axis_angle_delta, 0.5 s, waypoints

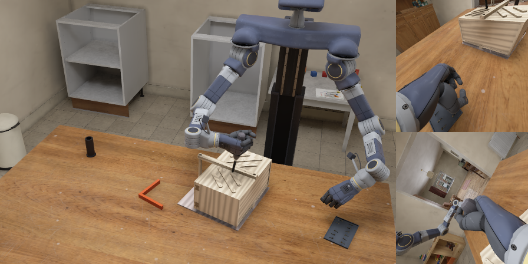R 494 -77 358, -69 72 9, 71 69 -14, 0, tips 35 63 103, 20 37 68, 5 36 68, -10 33 64, -22 31 61. L 459 242 87, -30 -30 -91, -71 70 0, 4, tips 17 -33 106, 18 -61 108, 6 -43 74, -10 -41 66, -21 -39 59. Base. Camera 1864 80 1230, -81 -23 -53, -28 96 2

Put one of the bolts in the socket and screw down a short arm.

right position: -2.9 -2.1 0.1; rotation: 0.56 -0.83 0.06 10.5; thumb: -0.1 0.1 -0.1; index: 0.2 0.7 -0.9; middle: 0.0 0.8 -0.9; ring: -0.1 1.0 -1.1; little: -0.1 1.0 -1.5
left position: 0.0 0.0 0.0; gripper: 0.4; thumb: 0.0 0.0 0.0; index: 0.0 0.0 0.0; middle: -0.1 0.0 0.0; ring: 0.0 0.0 0.0; little: 0.0 0.0 0.0
base: 0.0 0.0 0.0
